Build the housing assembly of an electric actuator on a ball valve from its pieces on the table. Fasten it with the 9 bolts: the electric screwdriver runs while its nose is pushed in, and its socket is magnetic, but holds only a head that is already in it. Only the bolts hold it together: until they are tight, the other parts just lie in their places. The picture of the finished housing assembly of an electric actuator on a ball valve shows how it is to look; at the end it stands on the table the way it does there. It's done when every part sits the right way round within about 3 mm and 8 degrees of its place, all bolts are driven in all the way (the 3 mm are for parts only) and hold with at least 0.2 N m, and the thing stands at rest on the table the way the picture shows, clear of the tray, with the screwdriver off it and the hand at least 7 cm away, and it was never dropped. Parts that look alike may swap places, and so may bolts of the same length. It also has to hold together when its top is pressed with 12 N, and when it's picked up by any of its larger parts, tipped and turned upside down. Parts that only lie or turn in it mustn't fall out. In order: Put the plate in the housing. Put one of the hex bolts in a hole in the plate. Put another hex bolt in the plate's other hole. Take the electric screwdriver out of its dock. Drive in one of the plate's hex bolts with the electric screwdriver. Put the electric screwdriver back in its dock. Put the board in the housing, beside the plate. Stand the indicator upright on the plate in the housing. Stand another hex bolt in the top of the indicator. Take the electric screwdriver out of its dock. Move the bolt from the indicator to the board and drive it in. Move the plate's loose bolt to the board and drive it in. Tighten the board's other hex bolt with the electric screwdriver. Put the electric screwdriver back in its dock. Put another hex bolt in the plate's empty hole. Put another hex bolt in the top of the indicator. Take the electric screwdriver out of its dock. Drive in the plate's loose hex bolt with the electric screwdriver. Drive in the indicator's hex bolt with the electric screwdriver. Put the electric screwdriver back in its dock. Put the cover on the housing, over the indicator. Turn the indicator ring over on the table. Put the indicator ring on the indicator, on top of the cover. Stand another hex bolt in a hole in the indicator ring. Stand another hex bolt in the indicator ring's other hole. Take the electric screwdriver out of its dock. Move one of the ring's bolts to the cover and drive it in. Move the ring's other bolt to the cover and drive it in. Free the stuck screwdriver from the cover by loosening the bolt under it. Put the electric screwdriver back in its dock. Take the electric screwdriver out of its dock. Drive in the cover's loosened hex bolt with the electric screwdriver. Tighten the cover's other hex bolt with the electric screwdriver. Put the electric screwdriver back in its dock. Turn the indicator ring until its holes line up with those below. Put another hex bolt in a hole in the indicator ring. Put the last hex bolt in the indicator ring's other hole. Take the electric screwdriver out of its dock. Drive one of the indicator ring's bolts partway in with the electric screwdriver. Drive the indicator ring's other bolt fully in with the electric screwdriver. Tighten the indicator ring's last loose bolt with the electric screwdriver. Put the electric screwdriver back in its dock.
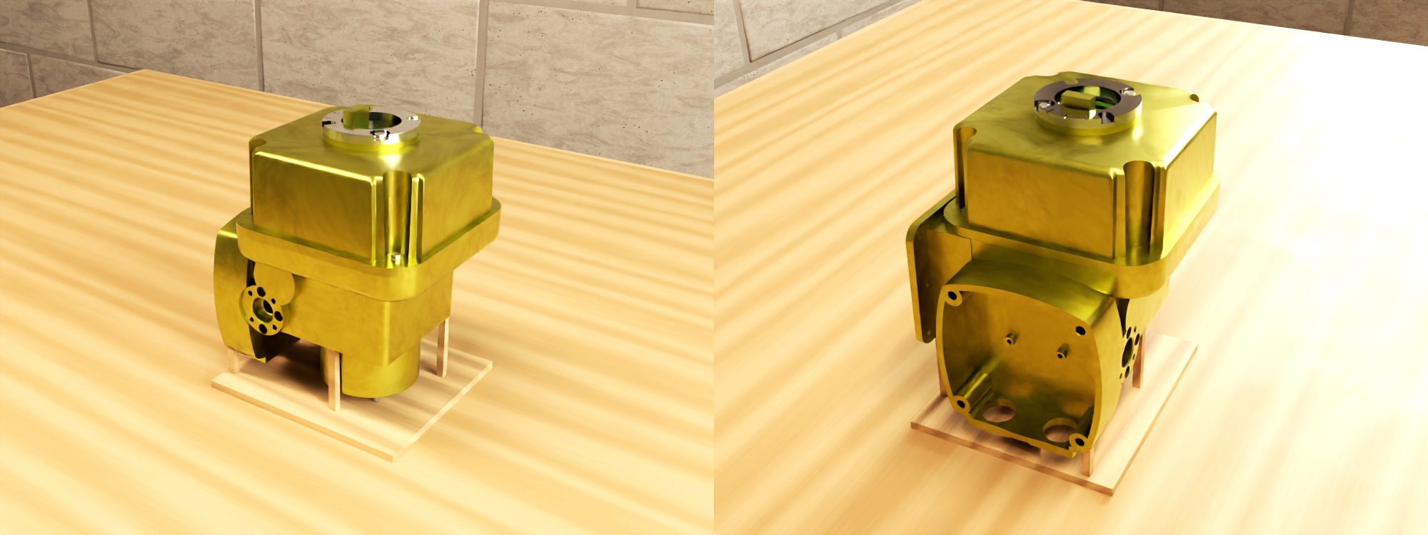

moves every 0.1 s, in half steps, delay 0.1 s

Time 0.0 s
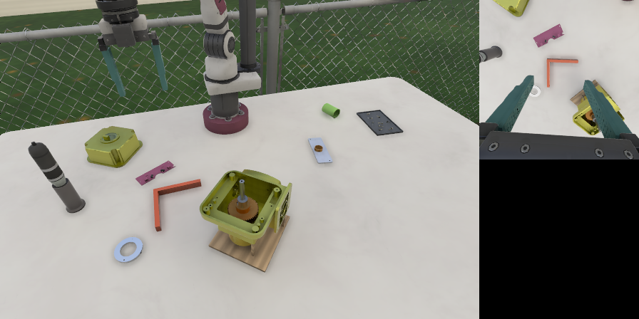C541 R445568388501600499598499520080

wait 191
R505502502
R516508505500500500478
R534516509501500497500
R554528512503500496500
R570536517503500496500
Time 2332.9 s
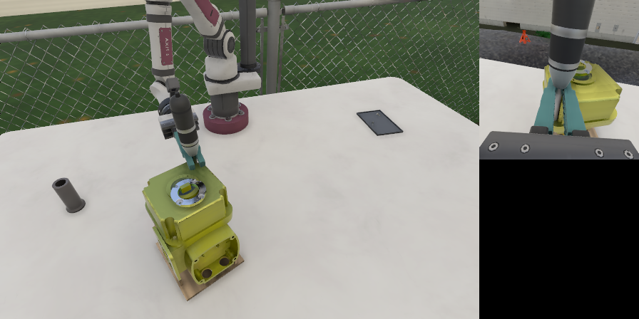C541 R476590350539522410408502461010

hold
hold
hold
hold
hold
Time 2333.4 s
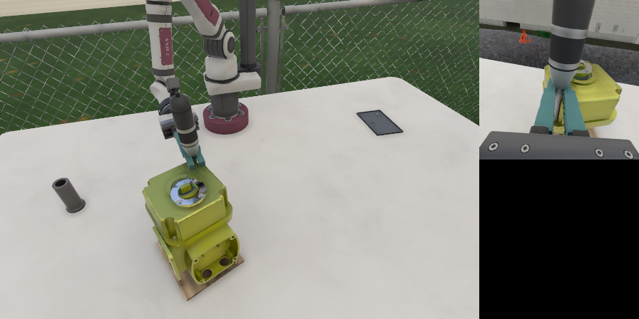C541 R476590350539522410408502461010

hold
hold
hold
hold
hold
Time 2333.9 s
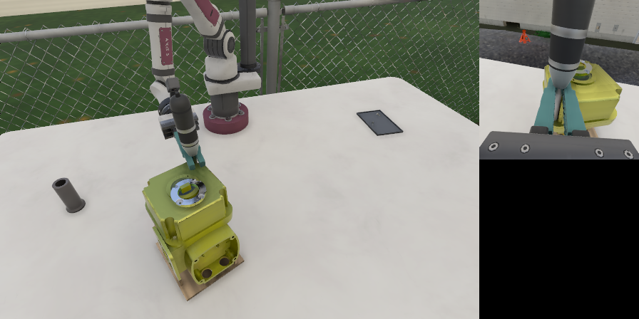C541 R476590350539522410408502461010

hold
hold
hold
hold
hold
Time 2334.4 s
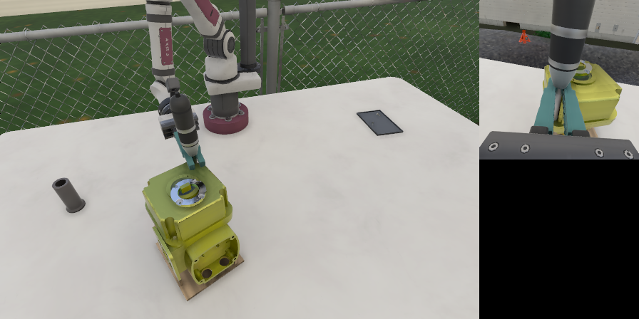C541 R476590350539522410408502461010

hold
hold
hold
hold
hold
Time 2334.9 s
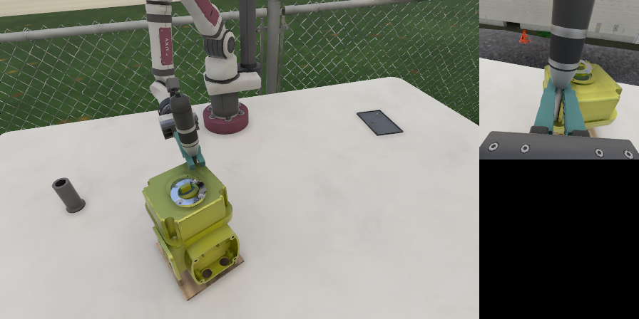C541 R476590350539522411408502461010

hold
hold
hold
hold
hold
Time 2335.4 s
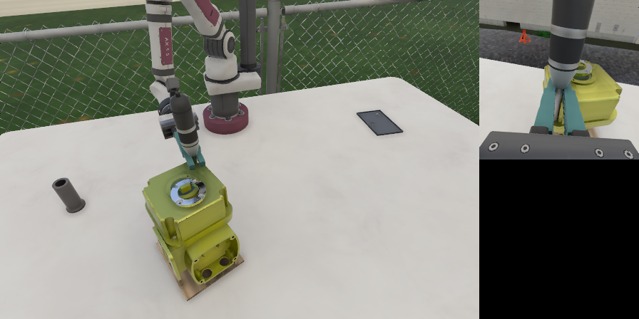C541 R476590350539522410408502461010

hold
hold
hold
hold
hold
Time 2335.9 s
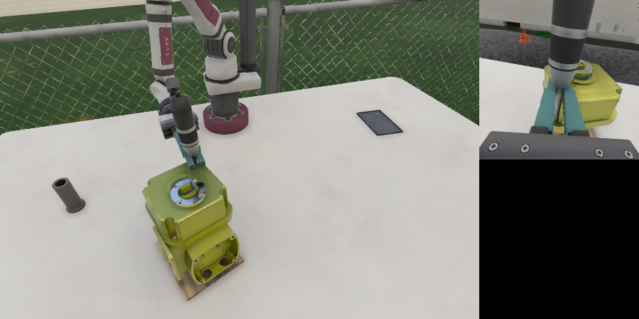C541 R476590350539522410408502461010

hold
hold
hold
hold
hold
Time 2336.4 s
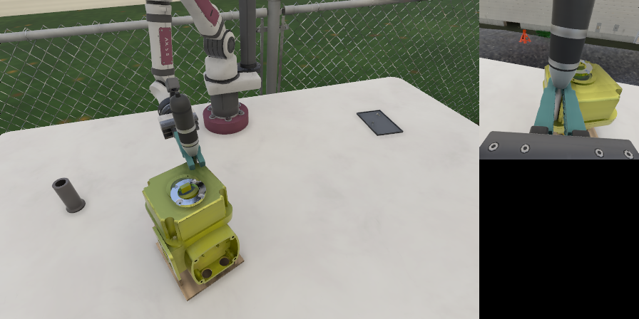C541 R476590350539522410408502461010

hold
hold
hold
hold
hold
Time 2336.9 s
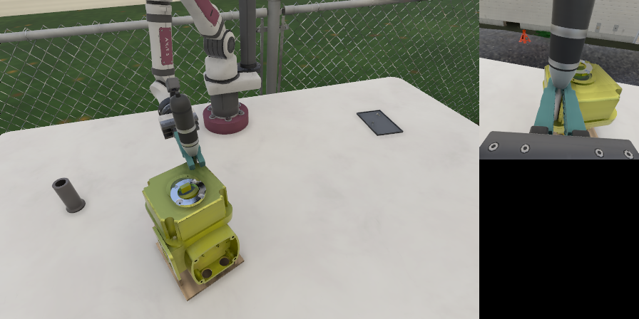C541 R476590350539522410408502461010

hold
hold
hold
hold
hold
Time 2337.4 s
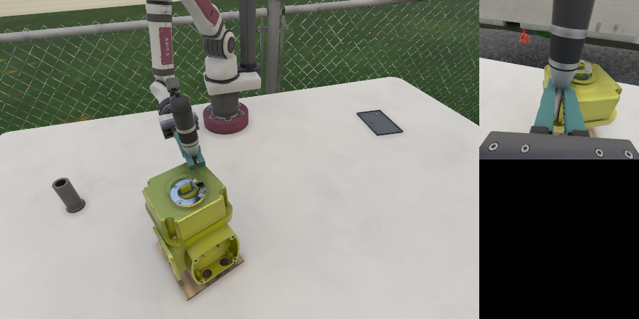C541 R476590350539522410408502461010

hold
hold
hold
hold
hold
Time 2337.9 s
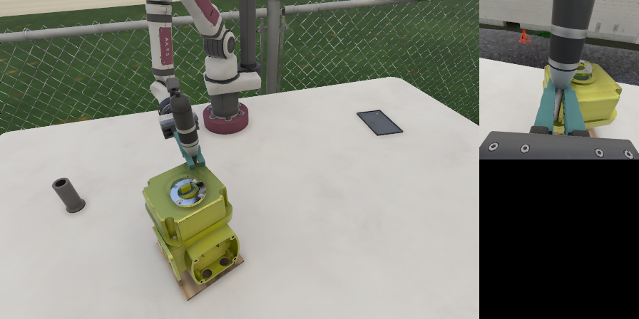C541 R476590350539522410408502461010

hold
hold
hold
hold
hold
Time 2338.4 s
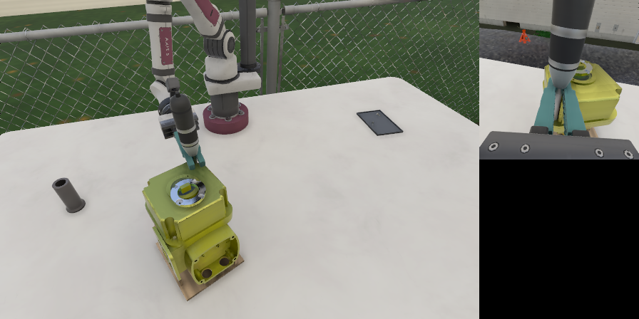C541 R476590350539522410408502461010

hold
hold
hold
hold
hold
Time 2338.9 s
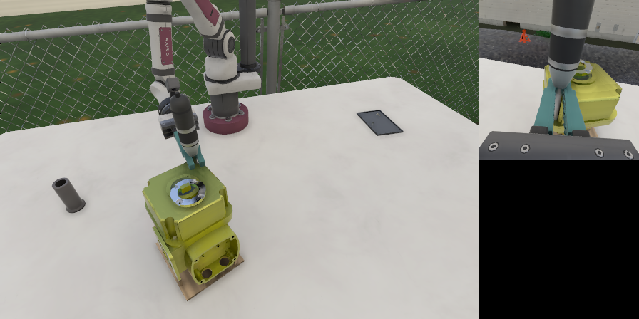C541 R476590350539522410408502461010

hold
hold
hold
hold
hold
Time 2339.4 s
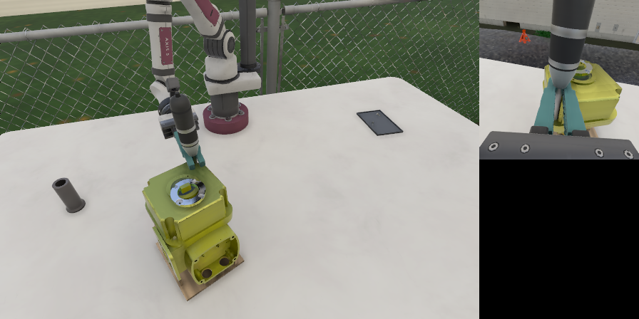C541 R476590350539522410408502461010

hold
hold
hold
hold
hold
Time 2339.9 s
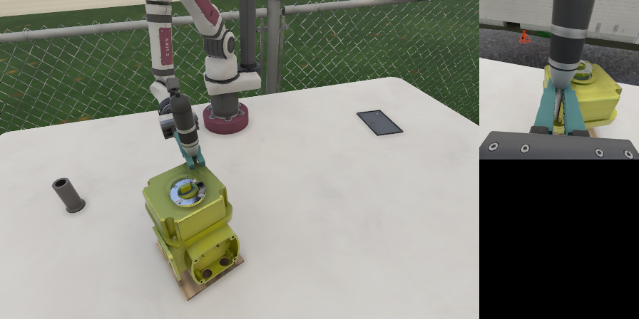C541 R476590350539522410408502461010

hold
hold
hold
hold
hold
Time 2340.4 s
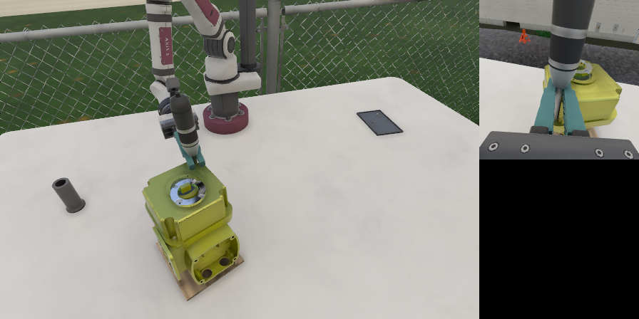C541 R476590350539522411408502461010

hold
hold
hold
hold
hold
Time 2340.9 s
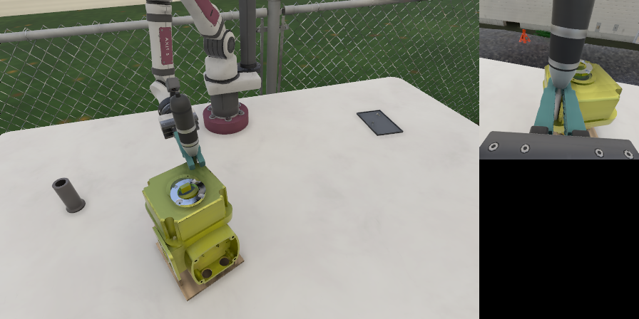C541 R476590350539522410408502461010

hold
hold
hold
hold
hold
